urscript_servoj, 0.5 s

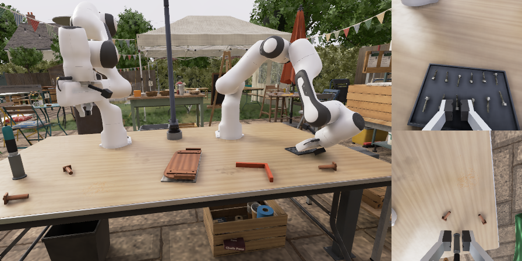R joints 24 -11 -20 140 -5 50 -66, 520 -329 271, 0 0 -100, 96 -28 0, 15. L joints -46 44 14 105 -22 83 -3, 415 639 20, -74 -21 -64, -27 96 0, 11. Camera 1301 -38 380, -96 13 -25, 14 99 -3
servoj([0.4194, -0.1936, -0.3484, 2.4451, -0.0843, 0.8771, -1.1567]) # right
rq_move(208) # right
servoj([-0.7946, 0.7763, 0.2416, 1.8389, -0.3763, 1.4409, -0.0468]) # left
rq_move(220) # left

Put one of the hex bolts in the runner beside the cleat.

servoj([-0.7947, 0.7739, 0.2419, 1.8398, -0.3757, 1.4422, -0.0472]) # left
rq_move(255) # left
